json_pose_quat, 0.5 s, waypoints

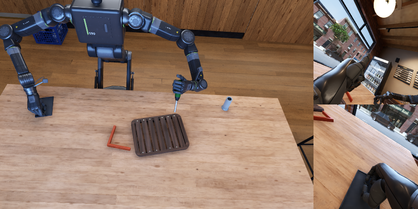R 454 -309 759, -3 20 -98, 98 19 1, 4, tips 17 33 106, 18 61 107, 6 44 74, -10 40 66, -21 39 59. L 364 432 995, -13 -99 6, -84 8 -53, 0, tips 65 -95 79, 22 -33 65, 5 -30 62, -11 -27 56, -27 -39 72. Base. Camera 1212 330 1881, -61 3 -79, -2 100 6
{"right": {"position": [0.454, -0.309, 0.759], "rotation": [0.076, -0.632, -0.768, -0.069], "gripper": 0.004, "thumb": [0.017, 0.033, 0.106], "index": [0.018, 0.061, 0.107], "middle": [0.006, 0.044, 0.074], "ring": [-0.010, 0.040, 0.066], "little": [-0.021, 0.039, 0.059]}, "left": {"position": [0.364, 0.432, 0.995], "rotation": [0.393, 0.290, -0.620, 0.614], "gripper": 0.000, "thumb": [0.065, -0.095, 0.079], "index": [0.022, -0.033, 0.065], "middle": [0.005, -0.030, 0.062], "ring": [-0.011, -0.027, 0.056], "little": [-0.027, -0.039, 0.072]}, "base": [0.000, 0.000, 0.000]}

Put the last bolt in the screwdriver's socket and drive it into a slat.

{"right": {"position": [0.452, -0.309, 0.755], "rotation": [0.079, -0.632, -0.768, -0.066], "gripper": 0.000, "thumb": [0.018, 0.040, 0.103], "index": [0.019, 0.056, 0.105], "middle": [0.006, 0.044, 0.070], "ring": [-0.010, 0.040, 0.062], "little": [-0.020, 0.040, 0.055]}, "left": {"rotation": [0.391, 0.290, -0.623, 0.613], "thumb": [0.064, -0.095, 0.079], "index": [0.022, -0.036, 0.061], "middle": [0.005, -0.034, 0.057], "ring": [-0.011, -0.029, 0.053], "little": [-0.028, -0.039, 0.070]}}
